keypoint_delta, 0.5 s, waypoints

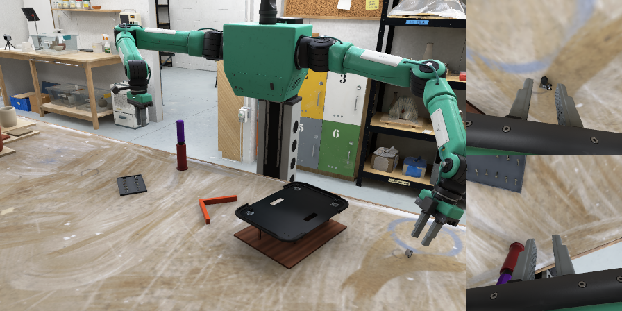R -361 452 1435, 0 100 0, -70 0 72, 22. L 521 598 873, -34 94 -9, 24 0 -97, 30. Base. Camera 650, 0 38 92, 100 -1 0

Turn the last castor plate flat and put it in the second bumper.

R500500500500500500500500500 L484538493497499511502499492 B500500500
